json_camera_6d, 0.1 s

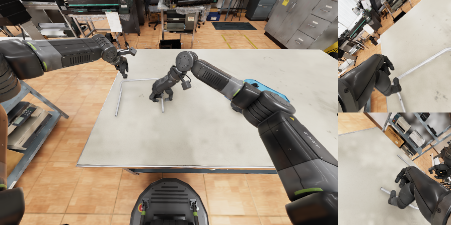R -35 -54 560, 0 58 81, -100 8 -6, 14, tips 17 27 106, 18 68 108, 6 43 74, -10 40 66, -21 39 59. L -244 -217 651, 0 59 81, 10 81 -58, 14, tips 18 -26 106, 17 -67 107, 7 -43 74, -10 -40 66, -21 -39 59. Base. Camera 1249, 0 -58 -81
{"right": {"position": [-0.035, -0.054, 0.560], "rotation": [0.098, 0.807, -0.582, -0.995, 0.081, -0.055], "gripper": 0.014, "thumb": [0.017, 0.027, 0.106], "index": [0.018, 0.068, 0.108], "middle": [0.006, 0.043, 0.074], "ring": [-0.010, 0.040, 0.066], "little": [-0.021, 0.039, 0.059]}, "left": {"position": [-0.244, -0.217, 0.651], "rotation": [0.995, -0.078, 0.057, 0.097, 0.807, -0.583], "gripper": 0.014, "thumb": [0.018, -0.026, 0.106], "index": [0.017, -0.067, 0.107], "middle": [0.007, -0.043, 0.074], "ring": [-0.010, -0.040, 0.066], "little": [-0.021, -0.039, 0.059]}, "base": [0.000, 0.000, 0.000]}

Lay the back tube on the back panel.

{"right": {"position": [-0.037, -0.033, 0.587], "rotation": [0.090, 0.807, -0.584, -0.996, 0.075, -0.050], "gripper": 0.014, "thumb": [0.017, 0.027, 0.107], "index": [0.017, 0.068, 0.108], "middle": [0.006, 0.043, 0.075], "ring": [-0.010, 0.040, 0.067], "little": [-0.021, 0.039, 0.059]}, "left": {"position": [-0.244, -0.206, 0.666], "rotation": [0.995, -0.079, 0.056, 0.096, 0.807, -0.582], "gripper": 0.014, "thumb": [0.017, -0.027, 0.106], "index": [0.017, -0.067, 0.107], "middle": [0.007, -0.044, 0.073], "ring": [-0.010, -0.040, 0.066], "little": [-0.021, -0.039, 0.058]}, "base": [0.000, 0.000, 0.000]}
